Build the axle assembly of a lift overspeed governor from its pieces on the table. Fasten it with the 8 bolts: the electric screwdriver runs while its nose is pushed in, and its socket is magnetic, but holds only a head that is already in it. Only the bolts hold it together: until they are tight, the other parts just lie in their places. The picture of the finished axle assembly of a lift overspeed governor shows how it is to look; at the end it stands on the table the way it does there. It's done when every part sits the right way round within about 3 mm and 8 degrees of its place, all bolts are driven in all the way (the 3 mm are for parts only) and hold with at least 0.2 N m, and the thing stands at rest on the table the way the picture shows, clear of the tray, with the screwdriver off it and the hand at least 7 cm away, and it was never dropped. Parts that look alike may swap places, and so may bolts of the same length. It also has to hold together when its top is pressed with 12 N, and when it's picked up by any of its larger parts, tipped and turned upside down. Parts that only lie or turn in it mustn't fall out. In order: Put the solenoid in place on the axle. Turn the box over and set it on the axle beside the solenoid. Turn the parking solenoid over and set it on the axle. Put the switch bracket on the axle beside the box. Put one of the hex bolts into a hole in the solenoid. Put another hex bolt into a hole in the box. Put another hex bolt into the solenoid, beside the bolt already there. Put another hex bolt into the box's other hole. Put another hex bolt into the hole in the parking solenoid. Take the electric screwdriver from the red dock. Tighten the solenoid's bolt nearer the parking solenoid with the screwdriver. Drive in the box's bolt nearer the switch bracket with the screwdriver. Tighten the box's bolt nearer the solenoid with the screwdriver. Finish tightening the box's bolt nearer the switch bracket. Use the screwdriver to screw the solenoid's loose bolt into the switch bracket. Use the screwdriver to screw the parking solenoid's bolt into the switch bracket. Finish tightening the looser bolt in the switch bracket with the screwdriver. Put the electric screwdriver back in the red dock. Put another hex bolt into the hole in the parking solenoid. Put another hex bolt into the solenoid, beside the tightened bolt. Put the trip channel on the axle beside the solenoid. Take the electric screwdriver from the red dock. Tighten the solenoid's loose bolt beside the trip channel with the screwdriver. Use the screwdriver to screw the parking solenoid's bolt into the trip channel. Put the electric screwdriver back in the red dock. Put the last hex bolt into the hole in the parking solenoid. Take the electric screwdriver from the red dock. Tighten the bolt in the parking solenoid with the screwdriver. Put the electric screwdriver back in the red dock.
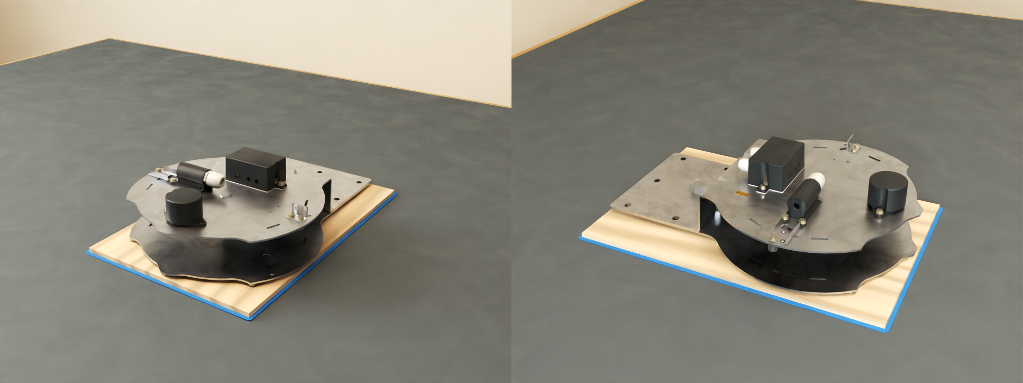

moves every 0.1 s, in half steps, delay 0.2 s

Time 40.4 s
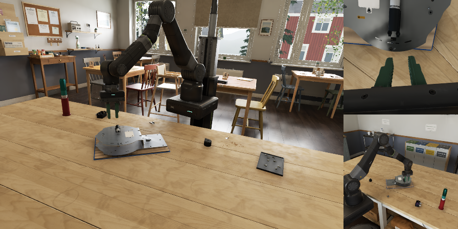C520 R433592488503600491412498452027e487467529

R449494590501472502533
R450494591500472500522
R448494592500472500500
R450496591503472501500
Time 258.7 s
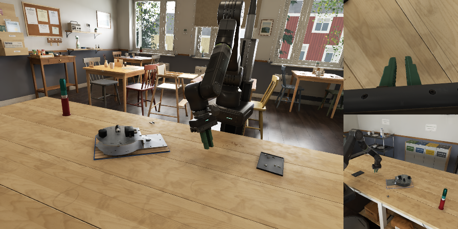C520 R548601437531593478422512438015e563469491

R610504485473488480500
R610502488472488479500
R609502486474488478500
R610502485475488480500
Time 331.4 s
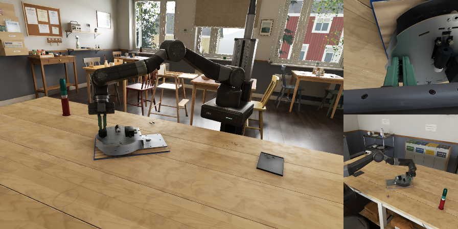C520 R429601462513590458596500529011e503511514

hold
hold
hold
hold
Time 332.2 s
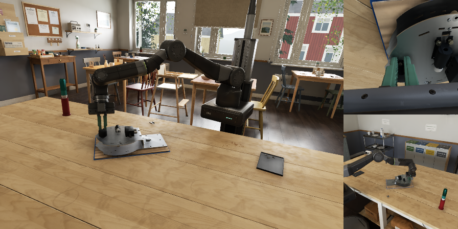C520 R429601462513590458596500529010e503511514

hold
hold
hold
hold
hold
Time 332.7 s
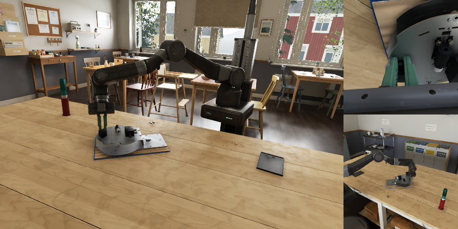C520 R429601462513590458596500529010e503511514

hold
hold
hold
hold
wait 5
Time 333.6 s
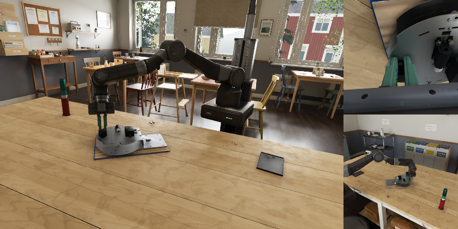C520 R429601462513590458596500529010e503511514

hold
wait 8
R503496501
R503490501
R501480502
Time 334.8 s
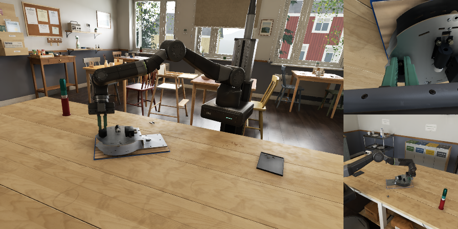C520 R429601462513590458596500529010e503511514

R500466504
R501450506
R501434506
R501426506
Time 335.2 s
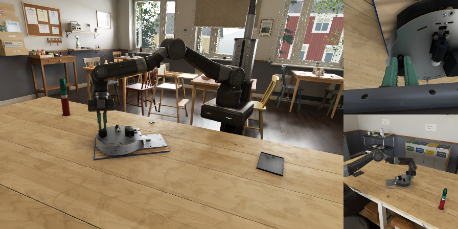C520 R429596462513590458596500529010e504509514

R501422506
R501426506
R500436504
R500450504
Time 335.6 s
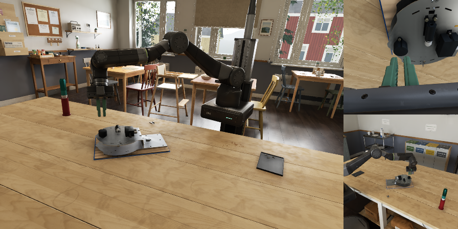C520 R428580464513590458596500529010e506501516

R502466504
R504478503
hold
R503496501
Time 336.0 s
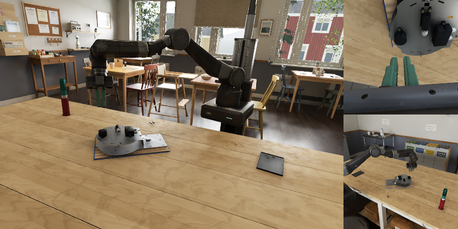C520 R428571464513590458596500529010e508497518

hold
hold
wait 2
B500498500
B502492500
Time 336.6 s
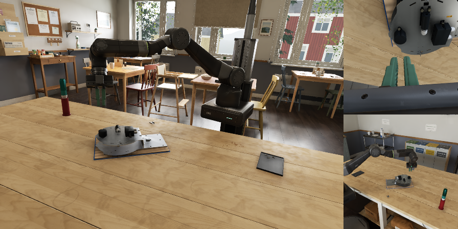C520 R428571465513590458596500529010e508497518

B504483500
B506473500
B507465500
B509457500
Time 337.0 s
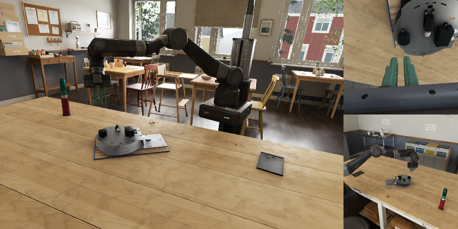C520 R424571466513590458596500529010e504497519

B511450500
B512444500
B513440500
B514436500
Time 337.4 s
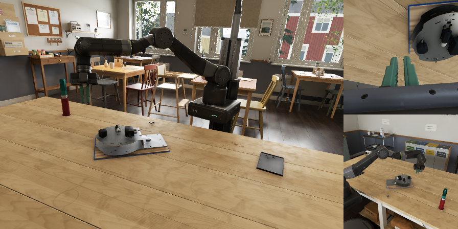C520 R405571473513590458596500529010e487497526

B515433500
B515431499
B514431499
B514433500
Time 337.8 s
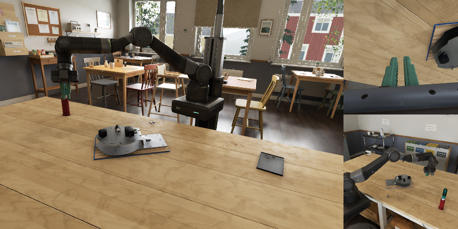C520 R378571484513590458596500529010e461497536

B514435500
B514439500
B512443500
B511449500
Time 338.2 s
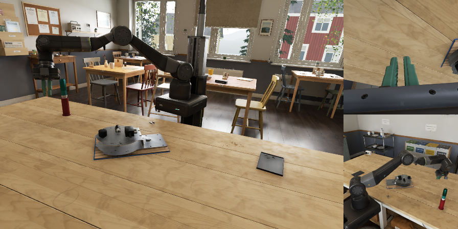C520 R351571495513590458596500529010e434497547

B509456500
B508464500
B506472500
B504480500
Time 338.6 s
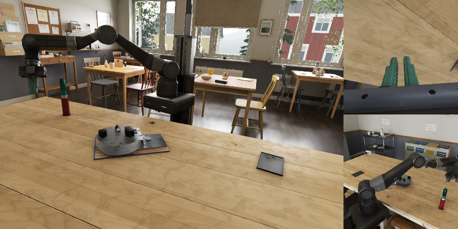C520 R331571503513590458596500529010e413497555

B502489500
hold
hold
hold
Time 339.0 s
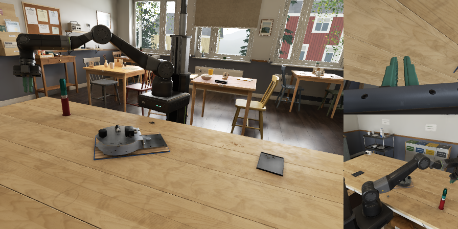C520 R324571506513590458596500529010e404497559

hold
hold
hold
hold
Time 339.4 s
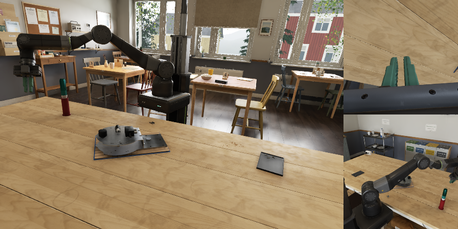C520 R324571506513590458596500529010e404497559

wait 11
R503498501500500500503
R505494504
R509490511503500501518
R513482523506502503500
R517474534511502503532
R524466548515502503500
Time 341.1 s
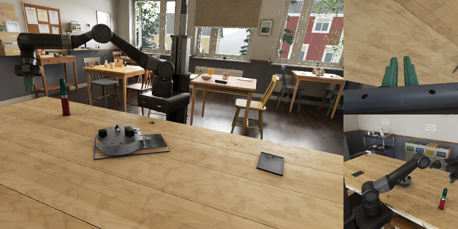C520 R325570507513590459596500529010e404496559

R529460561519504505540
R535456572522504506540
R536456578526504506540
R538462582528506505500
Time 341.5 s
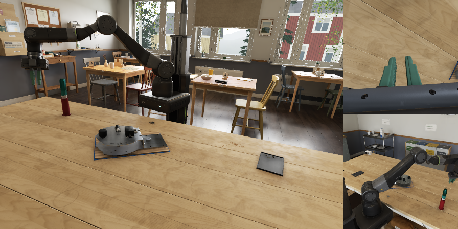C520 R330562518508595469596500526027e410484562

R539468583526506506500
R537476580526506506500
R533484573526504506500
R526494556521502505500
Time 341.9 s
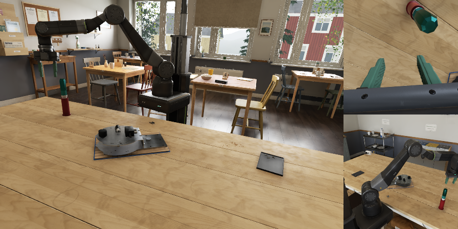C520 R337555536503599487597500522056e420470567

R520500541514502504500
R513504527
R508506514
hold
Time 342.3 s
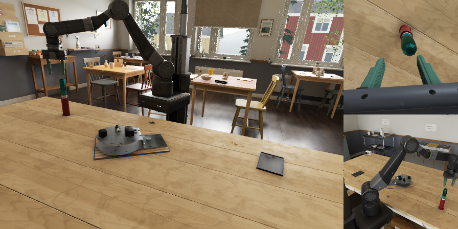C520 R342554547500600500598500520056e426464571

hold
hold
hold
hold
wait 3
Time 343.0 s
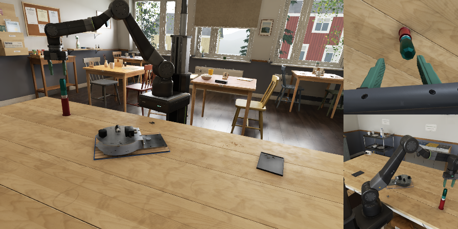C520 R343555548500600500598500520056e426463571

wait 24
R503500501500500500490
R505502502500494500500
R508506502500488500500
R512512505500480500500
R515518506500472500500
R515524506500468500500
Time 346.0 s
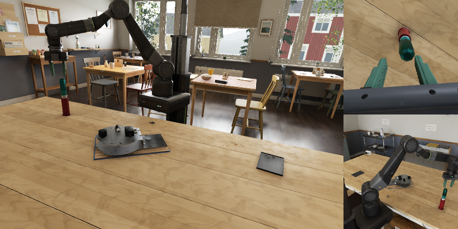C520 R343556548500600500596500526046e427463571

R512530505500470500500
R509540504500482500500
R506550503
R505558502
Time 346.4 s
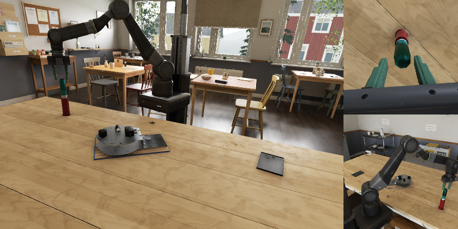C520 R345562549500600500588500547046e426463571

R504556500
R502550499
R503540501
R503530501
